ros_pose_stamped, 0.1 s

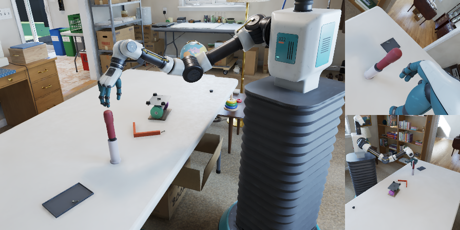R 610 -450 237, 4 -10 -99, 90 44 0, 64, tips 15 7 125, 24 86 125, 6 86 125, -10 40 66, -22 39 60. Base. Camera 1046 602 682, -52 -74 -43, -80 59 -4
pose: {position: {x: 0.6096, y: -0.4504, z: 0.2369}, orientation: {x: 0.530, y: 0.846, z: -0.030, w: 0.044}}
gripper: {position: 0.0640}
thumb: {thumb_x: 0.0152, thumb_y: 0.0071, thumb_z: 0.1246}
index: {index_x: 0.0237, index_y: 0.0859, index_z: 0.1253}
middle: {middle_x: 0.0063, middle_y: 0.0864, middle_z: 0.1252}
ring: {ring_x: -0.0103, ring_y: 0.0404, ring_z: 0.0661}
little: {little_x: -0.0216, little_y: 0.0387, little_z: 0.0597}
base: {forward: 0.0000, left: 0.0000, turn_left: 0.000}

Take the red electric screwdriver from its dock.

pose: {position: {x: 0.6396, y: -0.4165, z: 0.2607}, orientation: {x: 0.575, y: 0.818, z: 0.002, w: 0.029}}
gripper: {position: 0.0635}
thumb: {thumb_x: 0.0154, thumb_y: 0.0077, thumb_z: 0.1246}
index: {index_x: 0.0237, index_y: 0.0860, index_z: 0.1252}
middle: {middle_x: 0.0063, middle_y: 0.0868, middle_z: 0.1250}
ring: {ring_x: -0.0103, ring_y: 0.0405, ring_z: 0.0661}
little: {little_x: -0.0214, little_y: 0.0386, little_z: 0.0597}
base: {forward: -0.0002, left: -0.0001, turn_left: 0.000}
